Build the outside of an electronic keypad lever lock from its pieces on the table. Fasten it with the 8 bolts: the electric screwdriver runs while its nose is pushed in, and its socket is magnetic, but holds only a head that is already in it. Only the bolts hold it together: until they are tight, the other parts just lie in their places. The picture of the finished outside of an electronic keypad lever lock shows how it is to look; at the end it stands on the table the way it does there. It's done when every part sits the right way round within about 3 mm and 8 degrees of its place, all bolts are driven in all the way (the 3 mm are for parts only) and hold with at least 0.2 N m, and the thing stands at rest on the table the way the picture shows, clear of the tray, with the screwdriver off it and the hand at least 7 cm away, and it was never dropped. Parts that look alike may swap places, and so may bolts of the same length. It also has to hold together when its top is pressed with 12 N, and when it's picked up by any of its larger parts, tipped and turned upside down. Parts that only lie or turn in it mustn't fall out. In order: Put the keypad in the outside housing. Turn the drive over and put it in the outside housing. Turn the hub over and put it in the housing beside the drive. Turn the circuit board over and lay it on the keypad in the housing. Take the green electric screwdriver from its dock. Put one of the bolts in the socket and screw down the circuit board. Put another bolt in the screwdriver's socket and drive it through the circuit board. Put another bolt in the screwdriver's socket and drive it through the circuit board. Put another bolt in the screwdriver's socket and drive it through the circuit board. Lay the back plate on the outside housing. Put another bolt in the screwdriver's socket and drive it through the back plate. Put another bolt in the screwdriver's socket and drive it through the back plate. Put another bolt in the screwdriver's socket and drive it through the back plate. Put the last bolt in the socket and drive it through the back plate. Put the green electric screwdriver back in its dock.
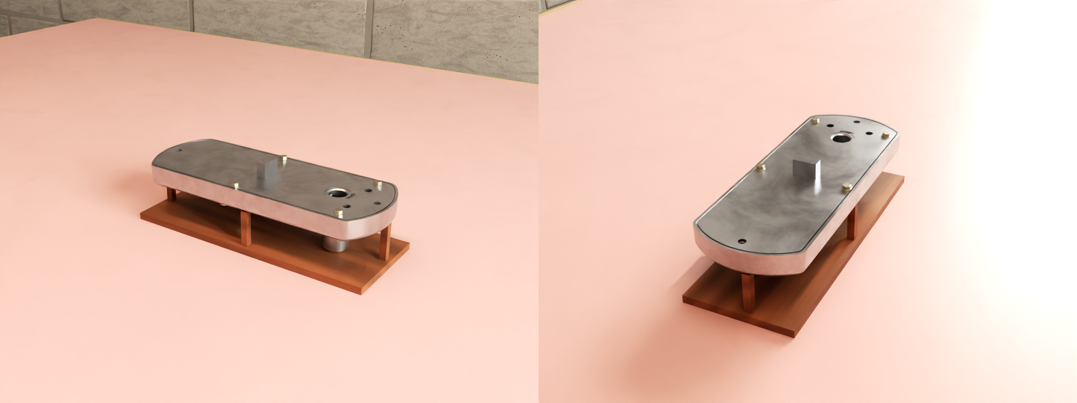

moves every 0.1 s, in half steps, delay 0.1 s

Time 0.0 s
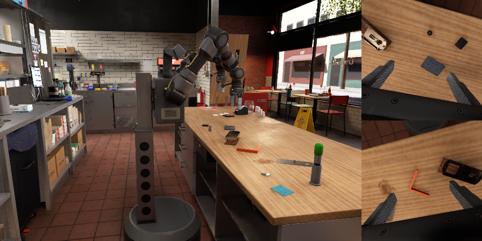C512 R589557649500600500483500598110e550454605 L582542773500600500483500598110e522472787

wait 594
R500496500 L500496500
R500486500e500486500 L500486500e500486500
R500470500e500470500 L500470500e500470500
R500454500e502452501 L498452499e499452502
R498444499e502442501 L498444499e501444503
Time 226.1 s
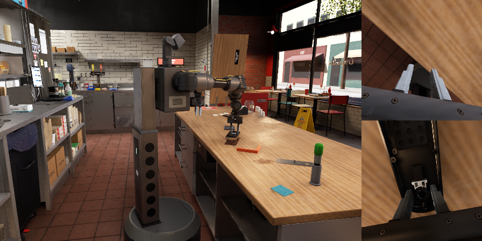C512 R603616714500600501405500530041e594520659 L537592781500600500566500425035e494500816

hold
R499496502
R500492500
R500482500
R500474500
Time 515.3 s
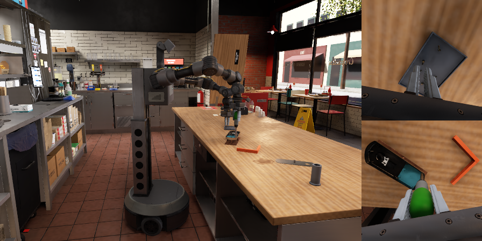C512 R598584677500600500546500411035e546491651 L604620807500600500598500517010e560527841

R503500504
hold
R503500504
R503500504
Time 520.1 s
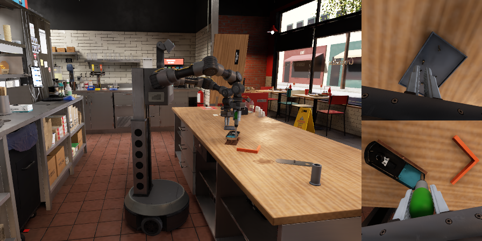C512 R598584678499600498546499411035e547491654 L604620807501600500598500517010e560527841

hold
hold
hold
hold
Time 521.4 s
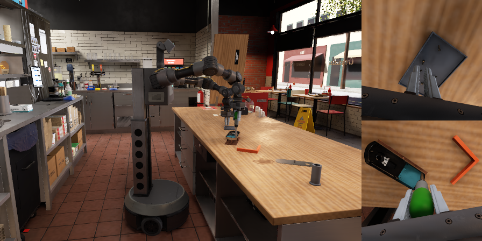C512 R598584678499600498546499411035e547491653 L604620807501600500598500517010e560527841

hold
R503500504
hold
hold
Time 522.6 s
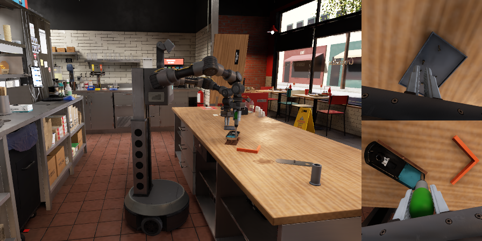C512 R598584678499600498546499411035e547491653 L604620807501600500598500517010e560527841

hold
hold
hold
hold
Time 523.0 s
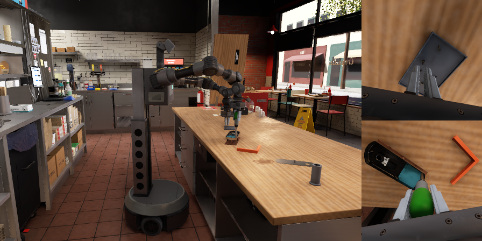C512 R598584678499600498546499411035e547491654 L604620807501600500598500517010e560527841

hold
hold
hold
hold
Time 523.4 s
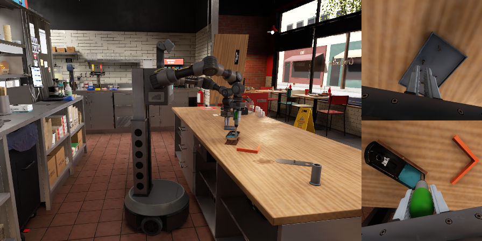C512 R598584678499600498546499411035e547491653 L604620807501600500598499517010e560527841

hold
hold
hold
hold
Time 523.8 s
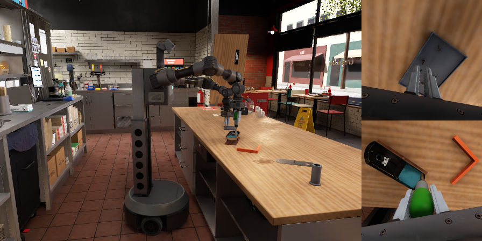C512 R598584678499600498546499411035e547491653 L604620807501600500598499517010e560527841

hold
hold
hold
hold
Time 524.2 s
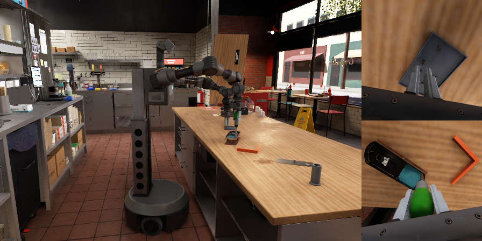C512 R598584678499600498546499411035e547491653 L604620807501600500598499517010e560527841

hold
hold
hold
hold
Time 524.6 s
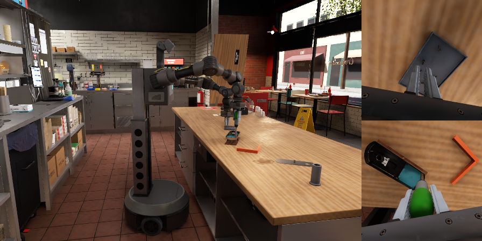C512 R598584678499600498546499411035e547491653 L604620807501600500598499517010e560527841

hold
hold
hold
hold
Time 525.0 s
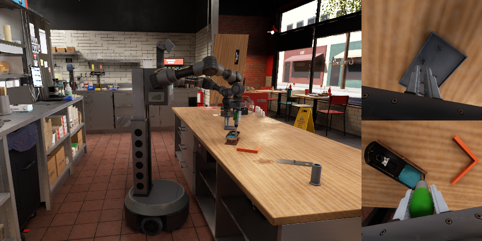C512 R598584678499600498546499411035e547491653 L604620807501600500598500517010e560527841

hold
hold
hold
hold
hold
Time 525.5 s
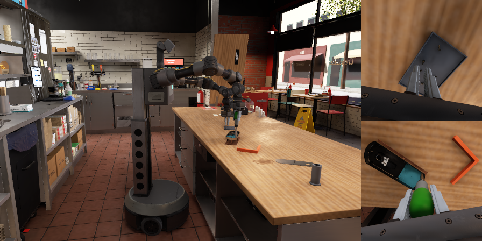C512 R598584678499600498546499411035e547491654 L604620807501600500598499517010e560527841

hold
hold
hold
hold
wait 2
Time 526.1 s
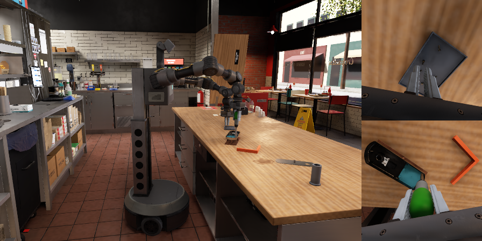C512 R598584678499600498546499411035e547491653 L604620807501600500598500517010e560527841

hold
hold
hold
hold
hold
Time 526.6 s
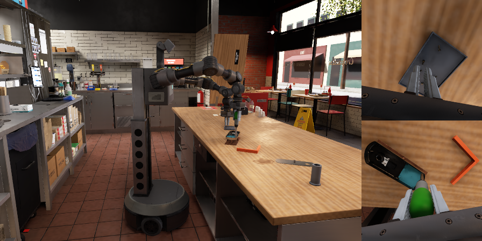C512 R598584678499600498546499411035e547491653 L604620807501600500598500517010e560527841

hold
hold
hold
hold
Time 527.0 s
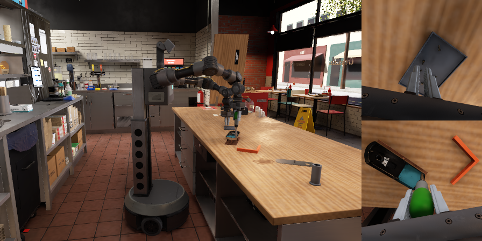C512 R598584678499600498546499411035e547491653 L604620807501600500598499517010e560527841

hold
hold
hold
hold
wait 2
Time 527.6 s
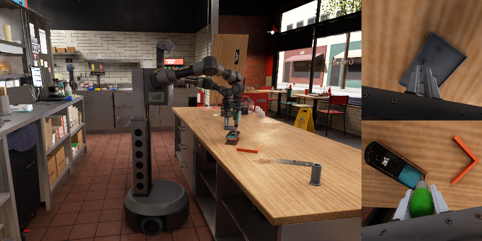C512 R598584678499600498546499411035e547491653 L604620807501600500598499517010e560527841

hold
hold
hold
hold
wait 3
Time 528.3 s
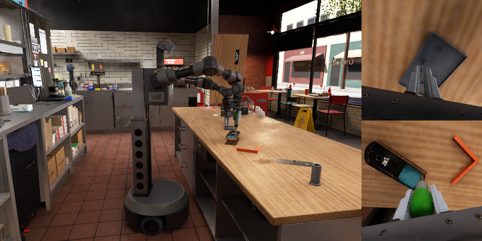C512 R598584678499600498546499411035e547491653 L604620807501600500598500517010e560527841

R504500502
R505500503
R507500504
hold
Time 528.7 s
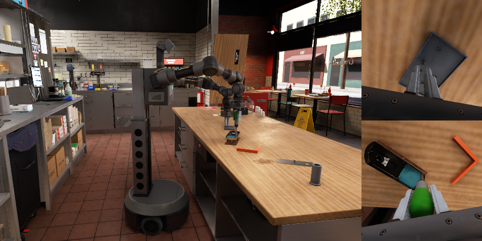C512 R598584678499600498546499411035e547491654 L604620807501600500598499517010e560527841

R505500503
R505500503
hold
hold
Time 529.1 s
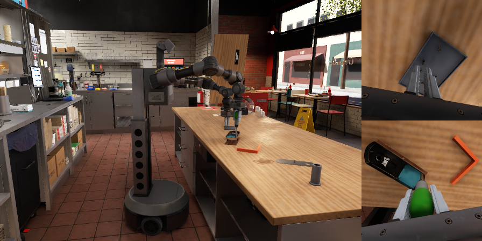C512 R599584678498600498546499411035e547491654 L604620807501600500599499517010e560527841

hold
hold
hold
hold
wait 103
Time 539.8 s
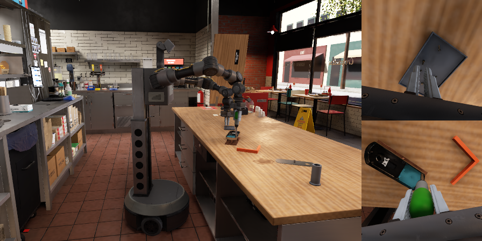C512 R599584678498600498546499411035e547491654 L604620807501600500598499517010e560527841

hold
hold
hold
hold
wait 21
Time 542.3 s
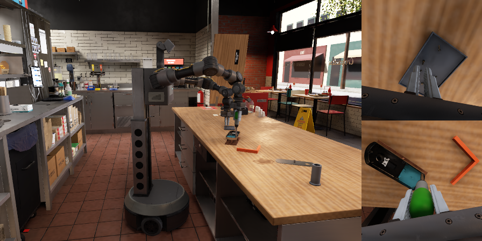C512 R599584678498600499546499411035e547491654 L604620807501600500598499517010e560527841

hold
hold
hold
hold
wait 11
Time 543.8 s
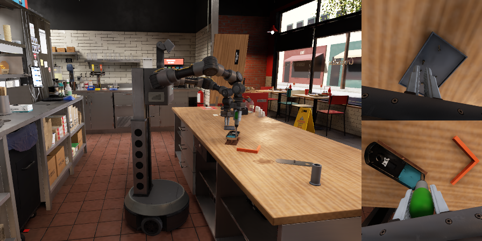C512 R599584678498600499546499411035e547491654 L604620807501600500598499517010e560527841

hold
hold
hold
hold
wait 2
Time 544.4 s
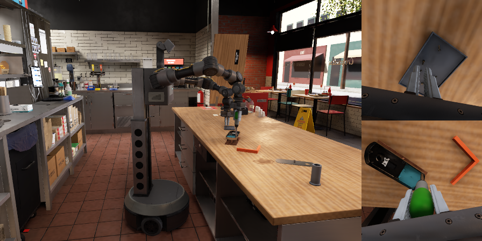C512 R599584678498600499546499411035e547491654 L604620807501600500598499517010e560527841

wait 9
R505500503
R507500504
hold
R506498506
R509498505
hold
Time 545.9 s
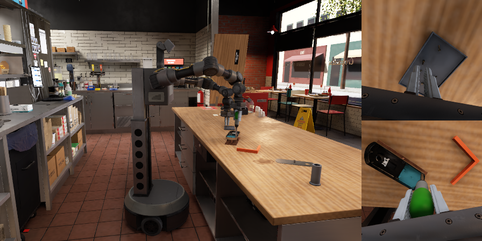C512 R599584678498600498546499411035e548492655 L604620807501600500599499517010e560527841

hold
hold
hold
hold
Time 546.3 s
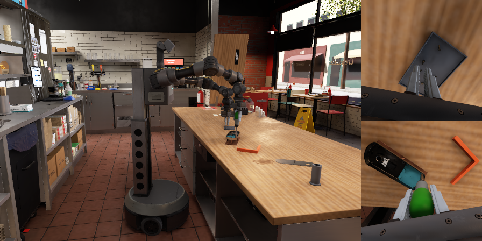C512 R599584678497600498546499411035e548492656 L604620807501600500599499517010e560527841

hold
hold
hold
hold
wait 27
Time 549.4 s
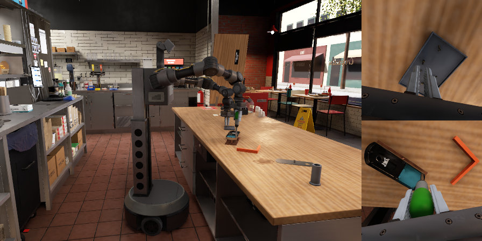C512 R599584678497600498546500411035e548492656 L604620807501600500598499517010e560527841

hold
hold
hold
hold
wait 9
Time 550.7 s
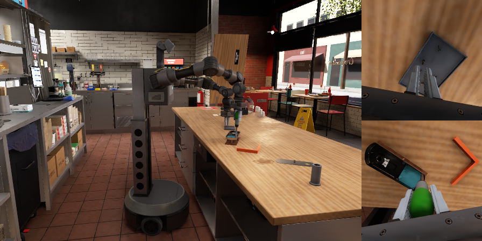C512 R599584678498600498546500411035e548492655 L604620807501600500598499517010e560527841

hold
hold
hold
hold
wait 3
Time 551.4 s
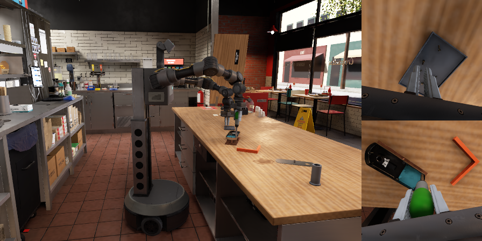C512 R599584678498600498546500411035e548492655 L604620807501600500598499517010e560527841

hold
hold
hold
hold
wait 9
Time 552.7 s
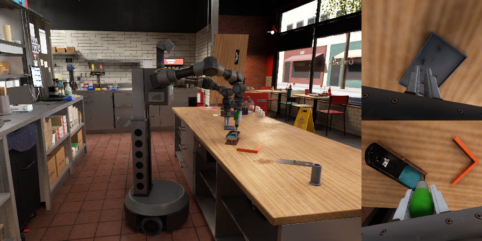C512 R599584678498600498546500411035e548492655 L604620807501600500598499517010e560527841

hold
hold
hold
hold
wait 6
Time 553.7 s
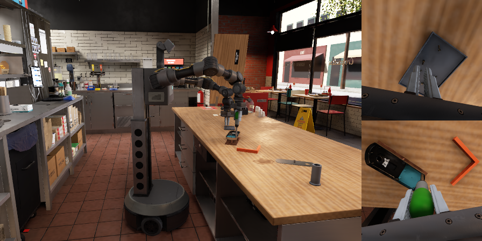C512 R599584678498600498546500411035e548492655 L604620807501600500598499517010e560527841

hold
hold
hold
hold
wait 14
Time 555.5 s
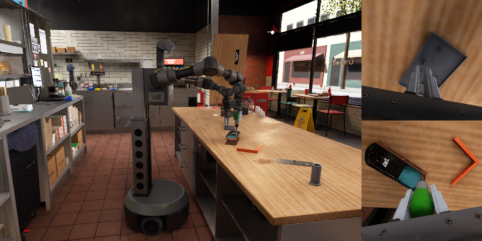C512 R599584678498600499546500411035e548492655 L604620807501600500598499517010e560527841

hold
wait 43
R502498501
R500498500
R496498498
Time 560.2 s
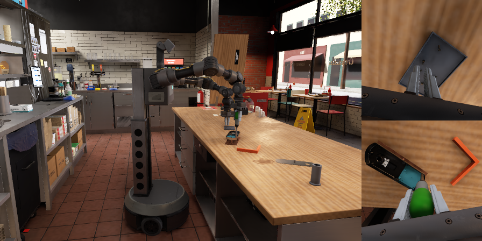C512 R599584678498600499546499411035e548492655 L604620807501600500598500517010e560527841

R496498498
R495498497
R495496497
R495496497
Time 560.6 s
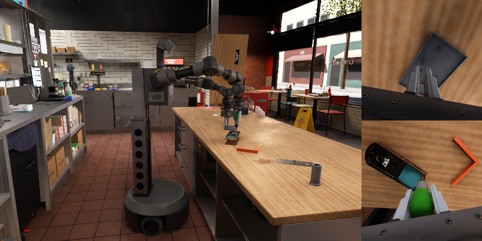C512 R599584678500600500546500411035e547491653 L604620807500600500598500517010e560527841

R495496497
hold
hold
hold
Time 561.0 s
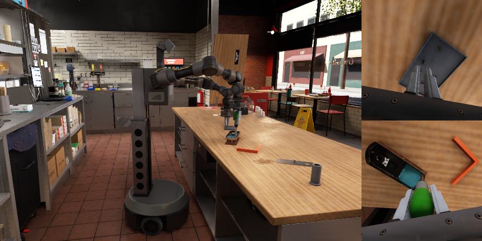C512 R598584677501600500546500411035e546491651 L604620807500600500598500517010e560527841

hold
hold
hold
hold
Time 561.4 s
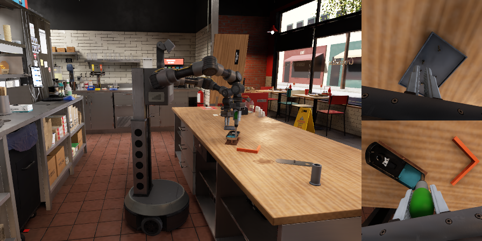C512 R598584677500600500546500411035e546491651 L604620807500600500598500517010e560527841

hold
hold
hold
hold
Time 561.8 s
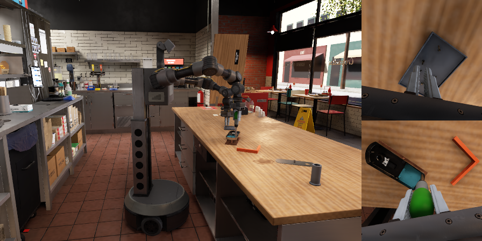C512 R598584677500600500546500411035e546491651 L604620807500600500598500517010e560527841

hold
hold
hold
hold
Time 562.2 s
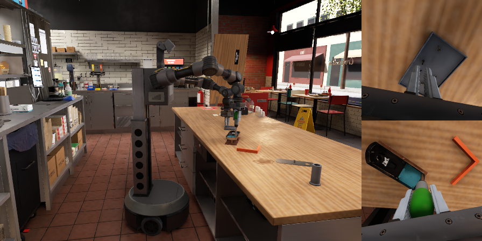C512 R598584677500600500546500411035e546491651 L604620807500600500598500517010e560527841

hold
hold
hold
hold
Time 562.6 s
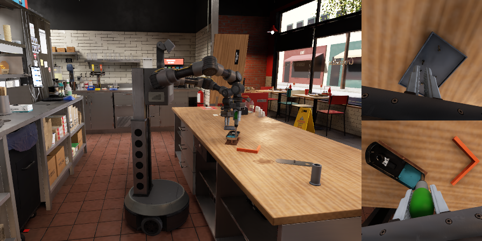C512 R598584677500600500546500411035e546491651 L604620807500600500598500517010e560527841

hold
hold
hold
hold
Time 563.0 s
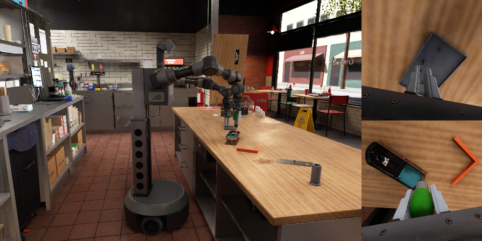C512 R598584677500600500546500411035e546491651 L604620807500600500598500517010e560527841

hold
hold
hold
hold
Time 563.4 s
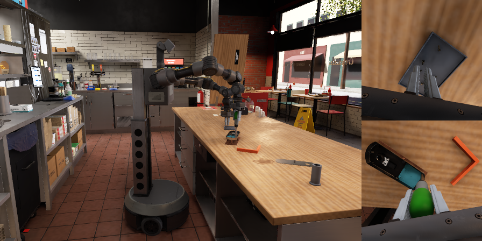C512 R598584677500600500546500411035e546491651 L604620807500600500598500517010e560527841

hold
hold
hold
hold
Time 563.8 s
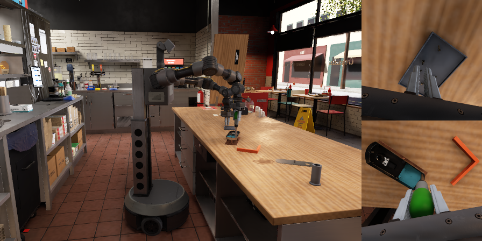C512 R598584677500600500546500411035e546491651 L604620807500600500598500517010e560527841

hold
hold
hold
hold
hold
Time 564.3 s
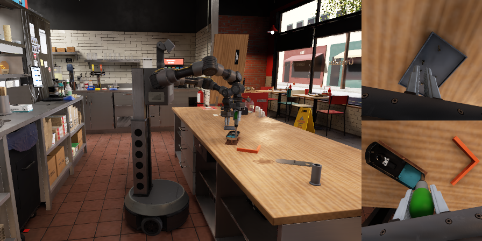C512 R598584677500600500546500411035e546491651 L604620807500600500598500517010e560527841

hold
hold
hold
hold
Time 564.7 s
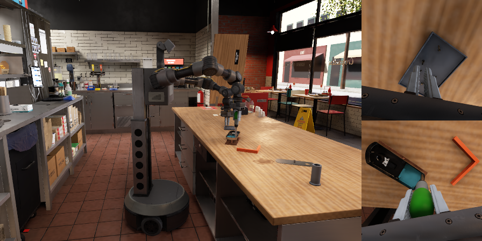C512 R598584677500600500546500411035e546491651 L604620807500600500598500517010e560527841

hold
hold
hold
hold
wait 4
